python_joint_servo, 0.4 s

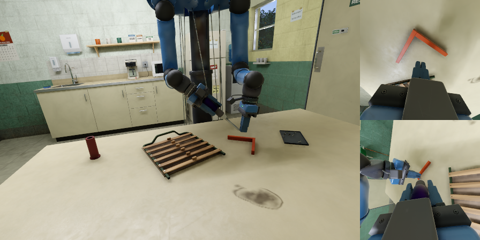R joints -7 3 96 47 -81 -19, 495 -1 194, 17 75 -63, 50 -62 -60, 40. L joints -8 9 84 9 -92 98, 489 128 86, 1 -15 -99, 100 1 1, 2. Torso joints 774. Base. Camera 1224 -130 412, -94 -4 -33, -2 100 -8
right.servo_j([-0.119, 0.059, 1.682, 0.827, -1.413, -0.324])
right.gripper.move(0.040)
left.servo_j([-0.132, 0.152, 1.475, 0.149, -1.602, 1.714])
left.gripper.move(0.002)
torso.move(0.774)
base.move(0.000, 0.000, 0.000)

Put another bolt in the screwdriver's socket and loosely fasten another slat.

right.servo_j([-0.132, 0.052, 1.694, 0.804, -1.397, -0.175])
right.gripper.move(0.030)
left.servo_j([-0.132, 0.155, 1.478, 0.154, -1.607, 1.715])
left.gripper.move(0.000)
